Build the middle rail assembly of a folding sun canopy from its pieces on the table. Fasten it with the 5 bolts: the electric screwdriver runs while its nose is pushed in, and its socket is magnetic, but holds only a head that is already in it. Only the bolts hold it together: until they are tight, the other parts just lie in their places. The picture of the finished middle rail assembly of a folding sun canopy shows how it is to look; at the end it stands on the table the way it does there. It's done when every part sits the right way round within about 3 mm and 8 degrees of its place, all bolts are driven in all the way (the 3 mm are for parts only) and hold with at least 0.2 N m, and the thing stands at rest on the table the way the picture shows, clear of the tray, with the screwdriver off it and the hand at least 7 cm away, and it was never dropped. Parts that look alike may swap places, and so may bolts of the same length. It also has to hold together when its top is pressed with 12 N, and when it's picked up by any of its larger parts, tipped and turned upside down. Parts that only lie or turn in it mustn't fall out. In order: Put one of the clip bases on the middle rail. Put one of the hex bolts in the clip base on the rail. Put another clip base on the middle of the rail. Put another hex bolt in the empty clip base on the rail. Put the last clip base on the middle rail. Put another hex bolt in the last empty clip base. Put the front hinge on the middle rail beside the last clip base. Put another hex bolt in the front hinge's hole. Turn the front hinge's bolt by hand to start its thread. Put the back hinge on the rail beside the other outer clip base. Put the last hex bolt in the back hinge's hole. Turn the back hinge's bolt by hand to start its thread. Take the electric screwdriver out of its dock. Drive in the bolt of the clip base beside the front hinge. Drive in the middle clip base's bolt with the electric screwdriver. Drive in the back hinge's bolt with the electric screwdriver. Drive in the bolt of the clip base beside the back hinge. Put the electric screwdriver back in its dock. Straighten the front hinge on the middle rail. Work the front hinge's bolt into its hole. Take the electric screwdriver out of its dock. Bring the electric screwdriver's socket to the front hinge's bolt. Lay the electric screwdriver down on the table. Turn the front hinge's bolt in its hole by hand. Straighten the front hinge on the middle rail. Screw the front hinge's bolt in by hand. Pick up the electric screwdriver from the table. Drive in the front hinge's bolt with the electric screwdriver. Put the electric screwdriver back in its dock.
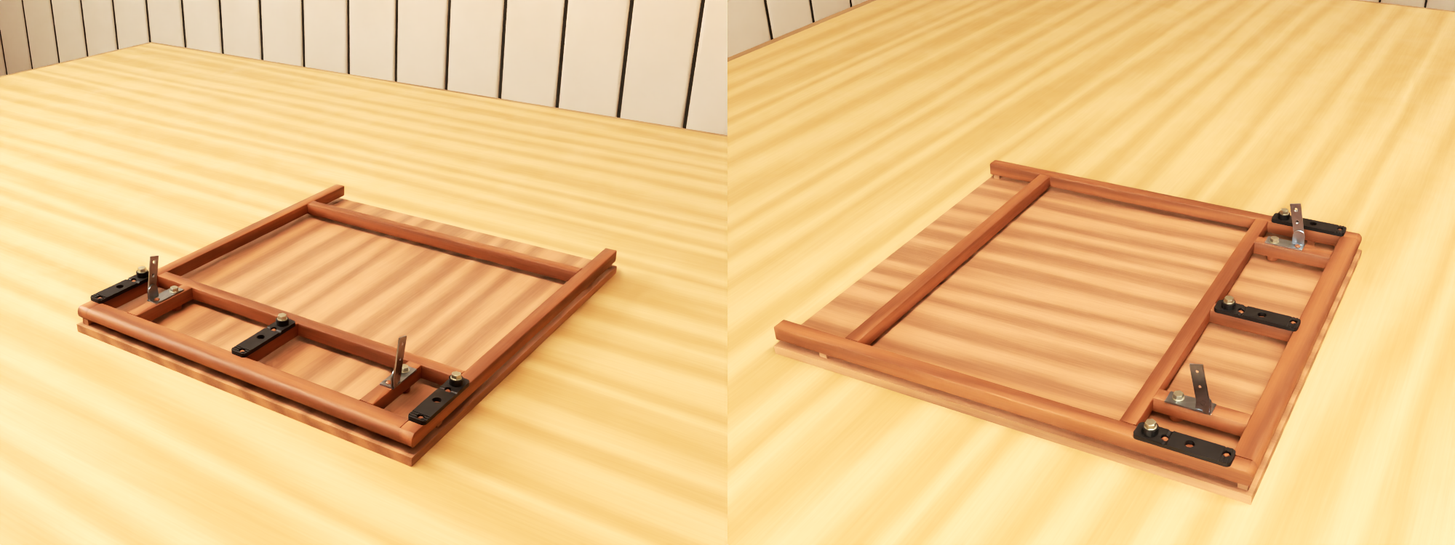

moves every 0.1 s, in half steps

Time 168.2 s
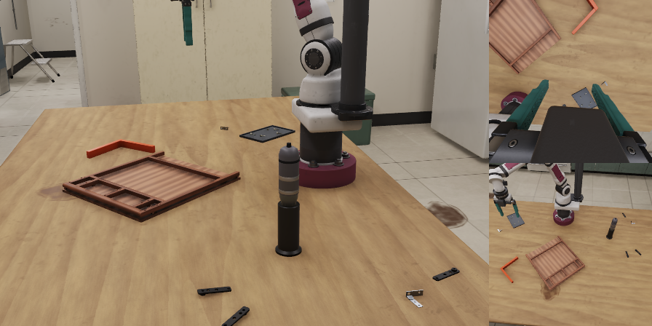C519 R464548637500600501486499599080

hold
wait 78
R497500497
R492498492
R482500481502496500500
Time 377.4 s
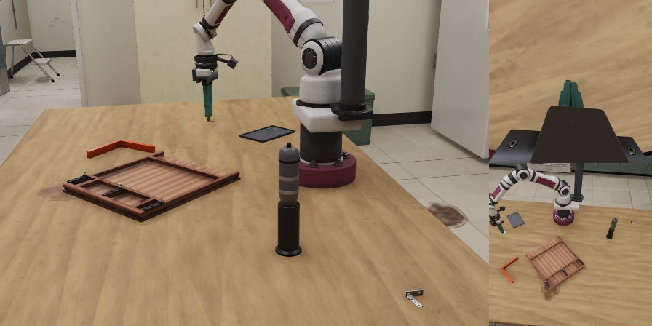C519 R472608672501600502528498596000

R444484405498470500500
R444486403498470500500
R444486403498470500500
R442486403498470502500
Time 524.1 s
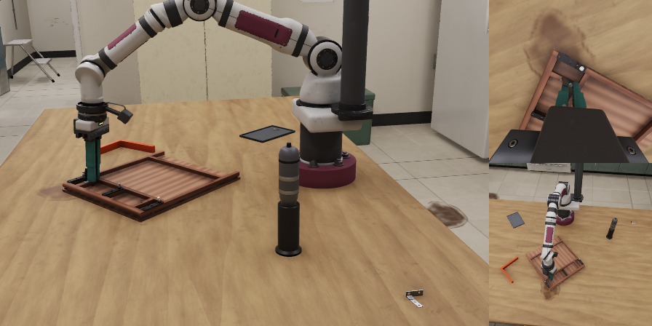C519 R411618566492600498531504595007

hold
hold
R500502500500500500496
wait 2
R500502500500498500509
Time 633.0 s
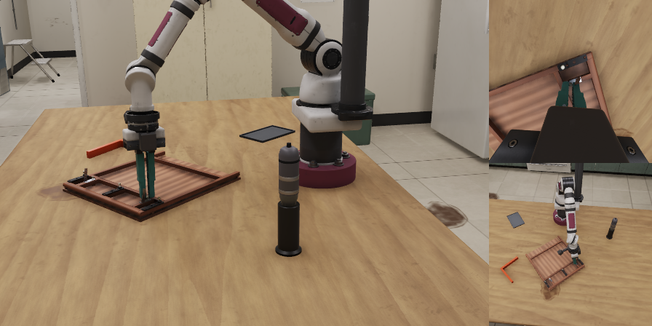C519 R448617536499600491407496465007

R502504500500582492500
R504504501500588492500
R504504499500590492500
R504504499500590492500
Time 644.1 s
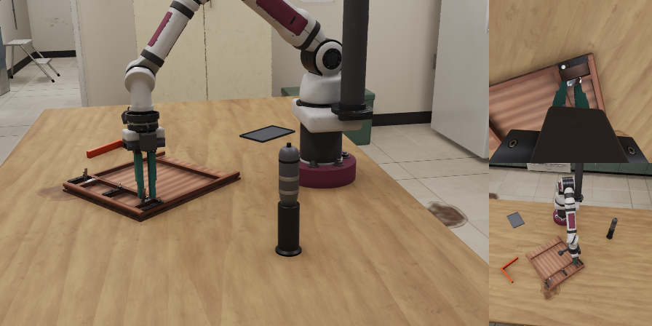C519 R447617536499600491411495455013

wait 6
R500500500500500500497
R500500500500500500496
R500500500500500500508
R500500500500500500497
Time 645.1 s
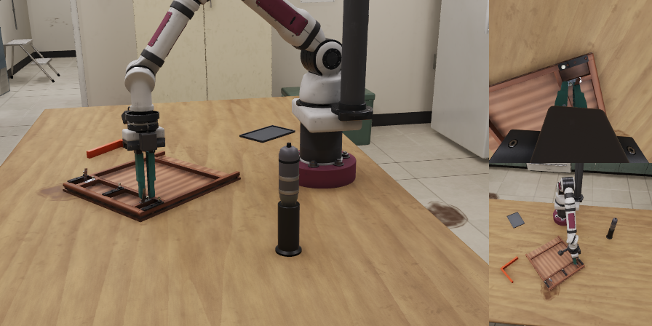C519 R447617536499600491411495455009

hold
R500500500500500500497
R500500500500500500497
R500502500
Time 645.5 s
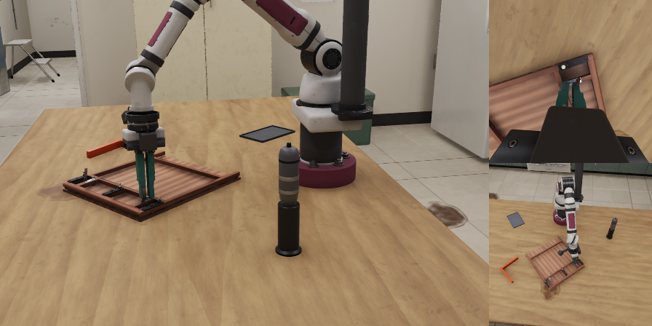C519 R447617536499600491411495455007

hold
R500504500
R500504500500500500508
hold
hold
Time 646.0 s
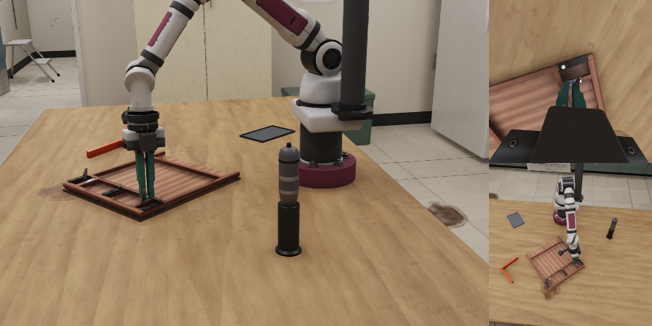C519 R447617536499600491411495455006

hold
R502504500500506500500
R502504500501536496500
R502504500499568494500
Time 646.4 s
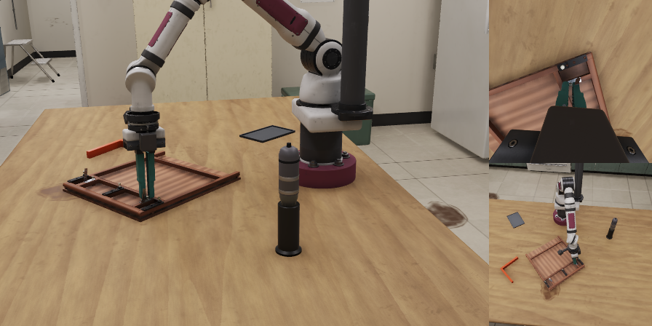C519 R448617536499600491407496464007

R502504500500586492500
R504502501500590492500
R504502499500590492500
R502504498500590492500
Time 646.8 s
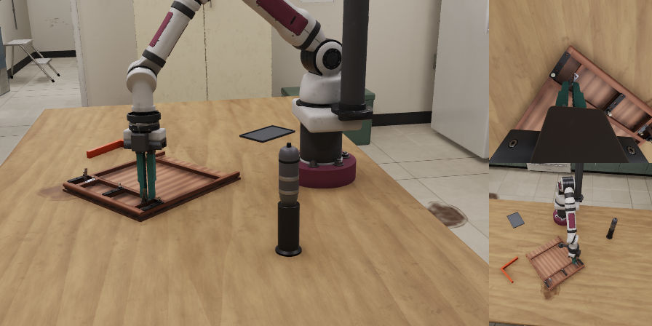C519 R448617536498600492403500525007

R502504498500590490500
R502504498498584491500
R500502498499554496500
R500502500
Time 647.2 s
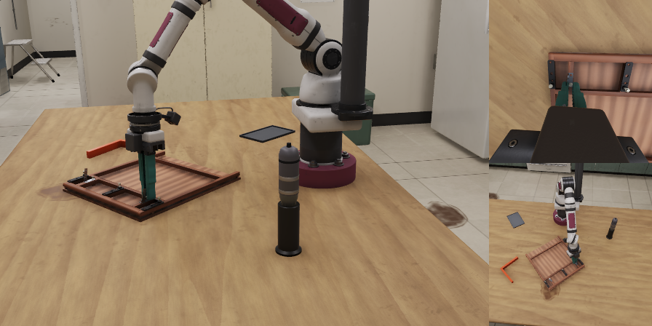C519 R449617535499600491431505572007

hold
hold
hold
hold
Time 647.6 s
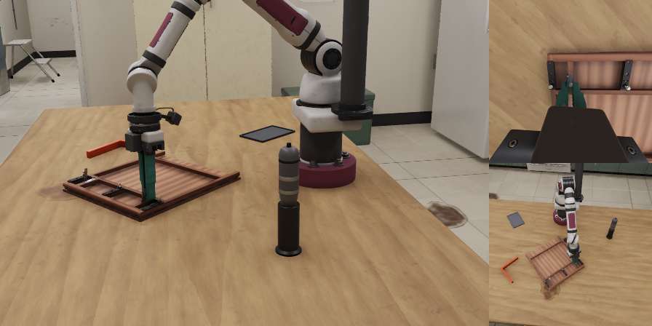C519 R449617535499600492432506573007

hold
hold
hold
hold
R500502500500500500509
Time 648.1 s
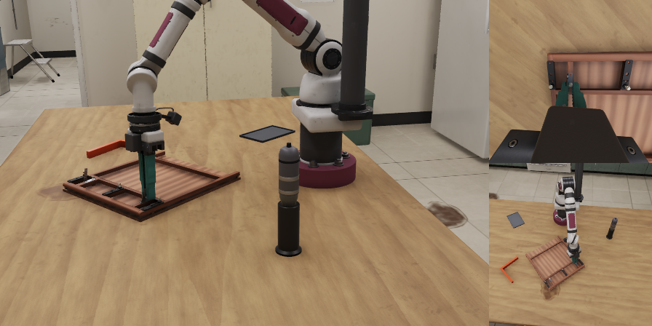C519 R449617535499600491432506573007

hold
hold
hold
R500502500500500500515
R500502500500500500506
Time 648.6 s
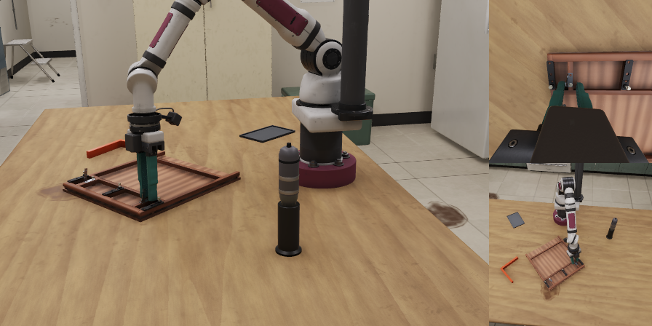C519 R449618535499600491432506573022

R500500500500500500497
hold
hold
R500496500500500500497
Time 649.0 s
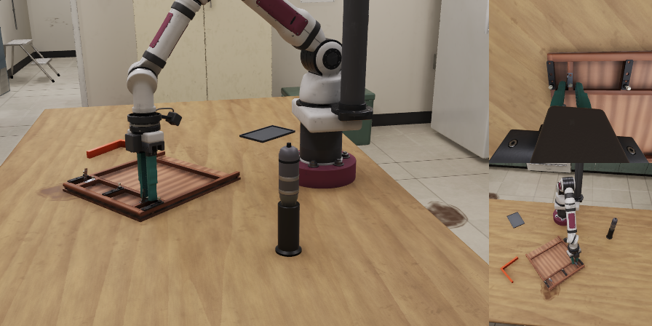C519 R449617535499600491432506573018

R500494500500494500497
R500494502502466502500
R500498502501434506500
R498500502500416508500
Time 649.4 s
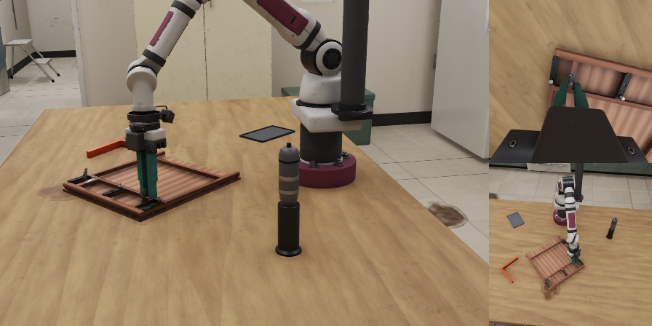C519 R449617536499600492413503548012

R498500502500412508500
R496500501500412508500
R496500501500412508497
R498500500500412508500
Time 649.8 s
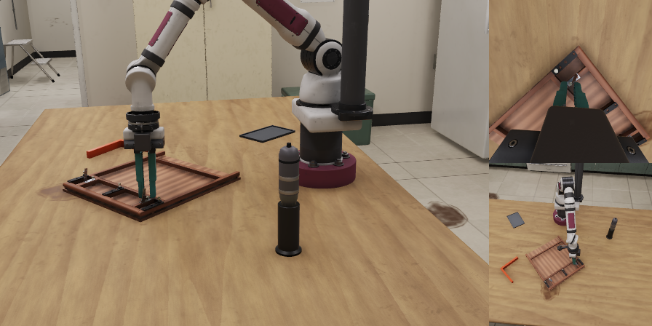C519 R448617536499600491401498487012

R498500500502416509500
R498500500501442506500
hold
R500500500500496500500
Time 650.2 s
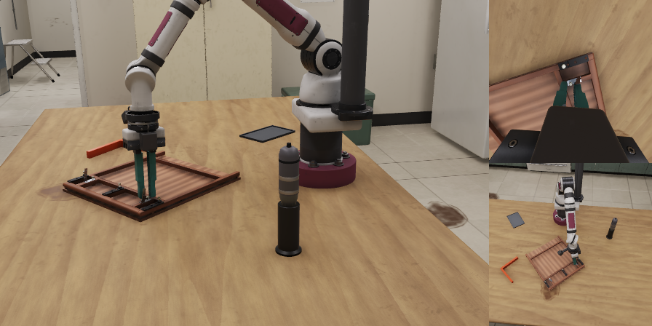C519 R447617536499600491411495455012

R500500500500500500504
hold
hold
R500500500500502500497
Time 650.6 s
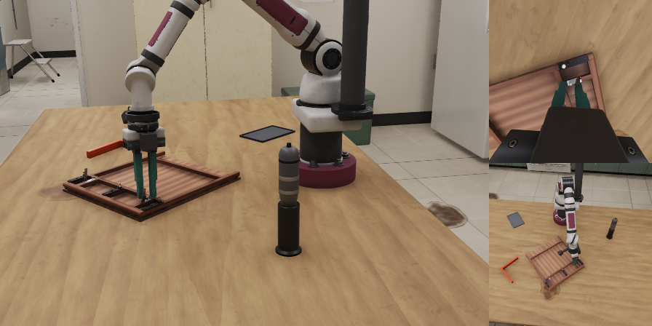C519 R447617536499600491411495455016

hold
hold
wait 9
R500500500500500500497
R500500500500500500508
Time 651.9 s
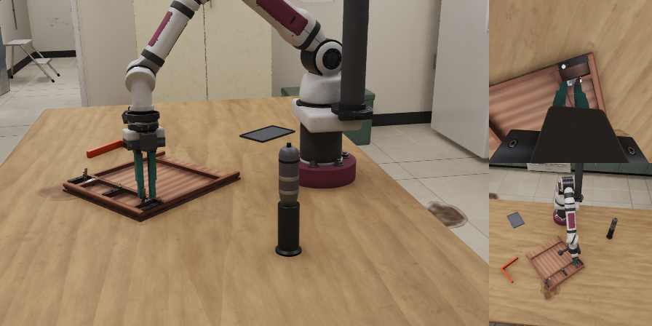C519 R447617536498600491411495455011

R500500500500500500497
hold
hold
hold
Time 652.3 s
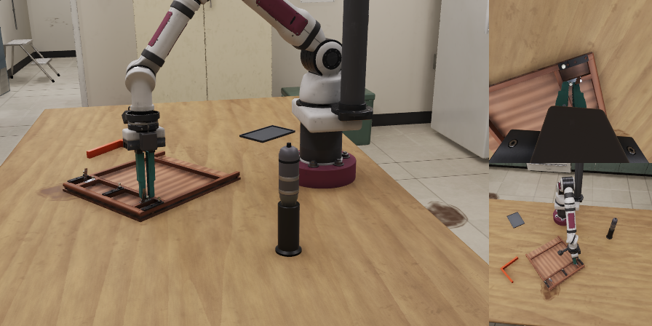C519 R447617536498600491411495455007

hold
R500502500
R500504500
R500506500
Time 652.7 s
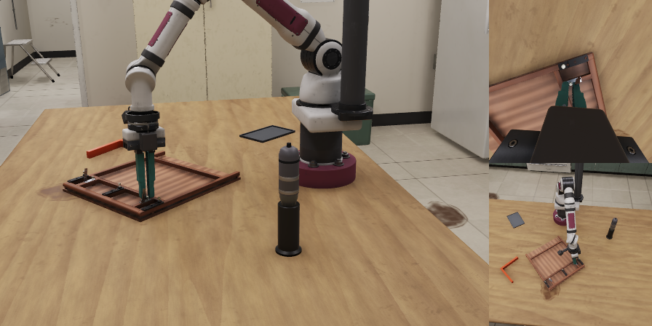C519 R447617536498600491411495455007

hold
hold
R502502500
hold
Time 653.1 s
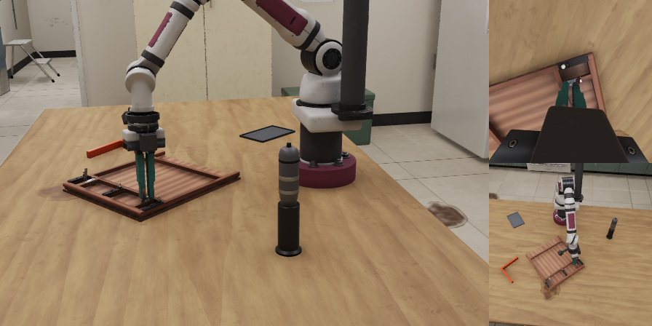C519 R447617536498600491411495455007

R502504500500502498500
R502504500501528496500
R502504500499562494500
R502504500499584494500
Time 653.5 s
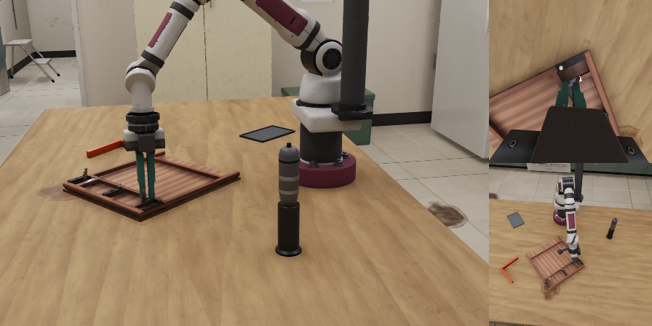C519 R448617536499600491403497474007

R504502499500590492500
R504502499500590492500
R502502498500590492500
R502504498500590492500
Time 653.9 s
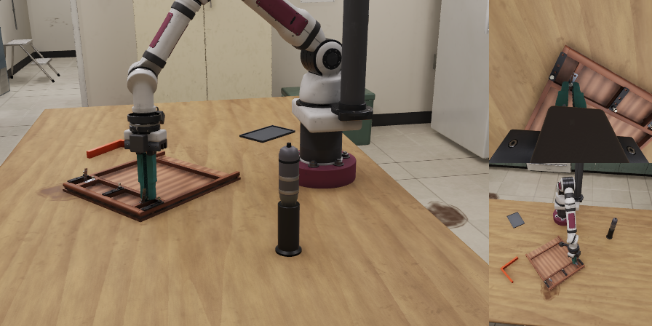C519 R448618536498600492407502538007

R502504498498586491500
R502502498499560494500
hold
R500502500500506498500
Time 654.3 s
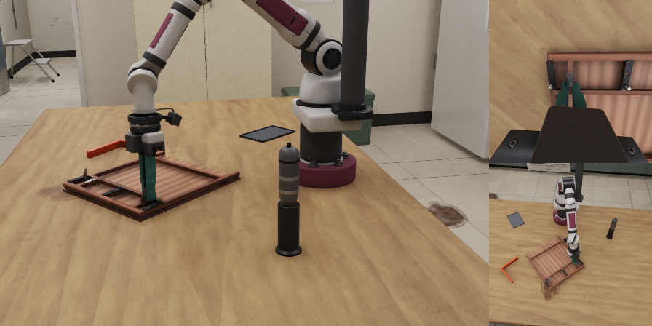C519 R449618535499600492432505573007

hold
hold
R500500500
R500498500
